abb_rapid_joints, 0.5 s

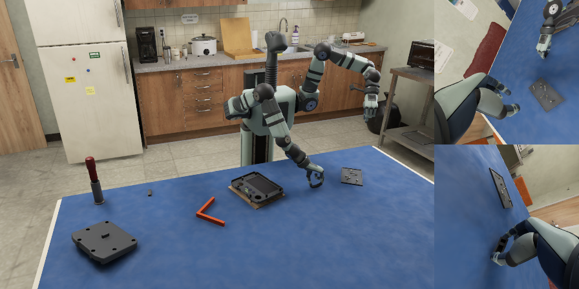R joints 127 -10 16 103 -25 10 -59, 496 55 784, 24 7 -97, 26 95 14, 23, tips 13 12 105, 12 57 105, 6 38 53, -8 36 47. L joints 165 -3 -57 111 -67 -32 -31, 411 332 1038, -1 0 -100, -87 49 1, 13, tips 13 -21 104, 13 -58 105, 6 -37 62, -8 -34 55. Torso joints 604. Base. Camera 1583 -696 1615, -87 22 -44, 26 96 -3
T_ROB_R: MoveAbsJ [127.4,-10.1,15.6,102.7,-25.2,10.2,-59.3], vmax, fine, tool0;
T_ROB_R: g_MoveTo 23.0;
T_ROB_R: Set_thumb [13.3,12.0,104.6];
T_ROB_R: Set_index [12.2,57.5,104.9];
T_ROB_R: Set_middle [5.5,37.6,53.0];
T_ROB_R: Set_ring [-8.3,35.8,47.1];
T_ROB_L: MoveAbsJ [164.9,-3.4,-56.6,111.4,-66.9,-32.3,-30.8], vmax, fine, tool0;
T_ROB_L: g_MoveTo 13.4;
T_ROB_L: Set_thumb [12.5,-21.0,104.5];
T_ROB_L: Set_index [12.7,-57.6,105.3];
T_ROB_L: Set_middle [5.6,-36.5,61.9];
T_ROB_L: Set_ring [-8.2,-33.6,55.1];
Set_torso [604.1];
Set_base [0.0,0.0,0.0];

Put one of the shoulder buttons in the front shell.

T_ROB_R: MoveAbsJ [128.9,-11.5,20.7,106.7,-15.4,16.9,-71.4], vmax, fine, tool0;
T_ROB_R: g_MoveTo 7.7;
T_ROB_R: Set_thumb [13.3,23.2,103.3];
T_ROB_R: Set_index [13.7,48.0,102.8];
T_ROB_R: Set_middle [5.6,37.7,53.3];
T_ROB_R: Set_ring [-8.2,35.1,47.8];
T_ROB_L: MoveAbsJ [164.9,-3.4,-56.6,111.5,-66.9,-32.2,-30.8], vmax, fine, tool0;
T_ROB_L: g_MoveTo 13.6;
T_ROB_L: Set_thumb [12.7,-21.4,104.8];
T_ROB_L: Set_index [12.2,-57.8,105.7];
T_ROB_L: Set_middle [5.6,-36.5,62.0];
T_ROB_L: Set_ring [-8.2,-33.6,55.2];
Set_base [0.0,-0.1,0.0];
